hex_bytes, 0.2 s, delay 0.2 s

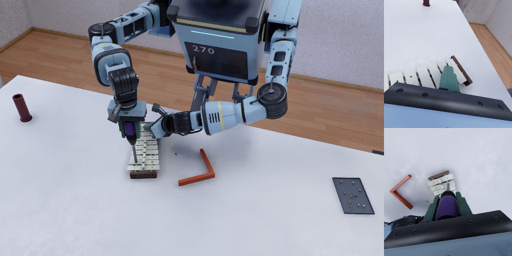R -199 792 859, 0 100 -1, -100 0 7, 38. L -175 920 1037, -71 53 47, 55 1 83, 0. Base. Camera 965, 0 67 75, 100 0 0

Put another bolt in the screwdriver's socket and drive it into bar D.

800800800800800800FC9800800800800800800FFF800800800
